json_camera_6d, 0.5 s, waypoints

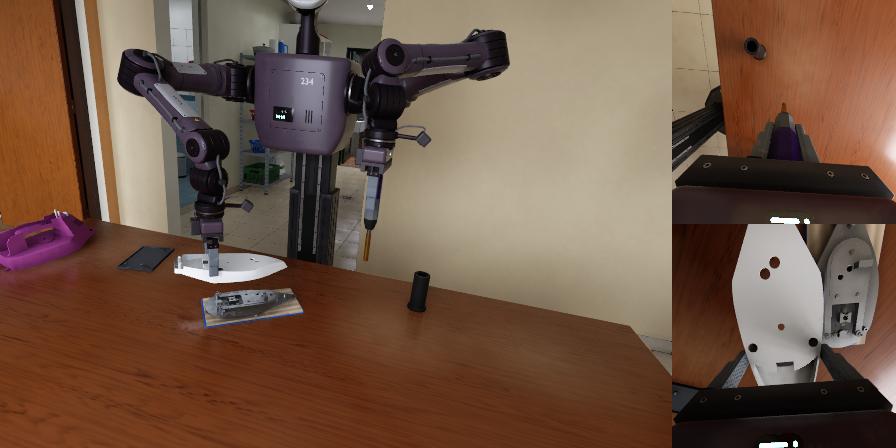R -309 93 930, -8 94 32, 39 33 -86, 101. L 79 -47 813, -9 94 32, -28 29 -92, 29. Base. Camera 493, 8 -94 -32
{"right": {"position": [-0.309, 0.093, 0.930], "rotation": [0.918, -0.051, 0.392, 0.387, 0.326, -0.863], "gripper": 0.101}, "left": {"position": [0.079, -0.047, 0.813], "rotation": [0.957, 0.171, -0.236, -0.278, 0.288, -0.916], "gripper": 0.029}, "base": [0.000, 0.000, 0.000]}

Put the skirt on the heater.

{"right": {"position": [-0.290, 0.116, 0.880], "rotation": [0.922, -0.058, 0.382, 0.380, 0.314, -0.870], "gripper": 0.092}, "left": {"position": [0.079, -0.048, 0.812], "rotation": [0.957, 0.171, -0.236, -0.278, 0.289, -0.916], "gripper": 0.000}, "base": [0.000, 0.000, 0.000]}
